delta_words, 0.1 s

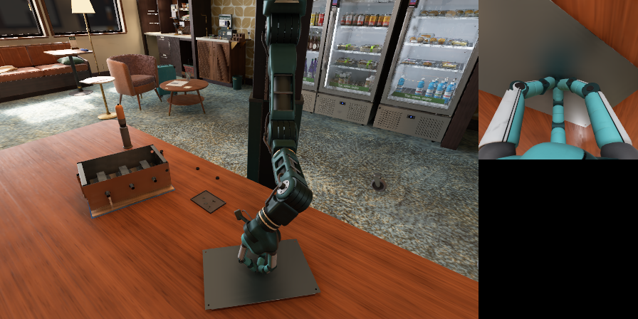R 60 594 457, 0 100 0, 99 0 16, 2, tips 0 -14 151, 6 3 149, -6 3 150. Base. Camera 616, 0 50 87, 100 -1 0

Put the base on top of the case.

R left 2 up 8 away 1 tipaway 0 open 24t500536473i483477482m520475477 B500500500
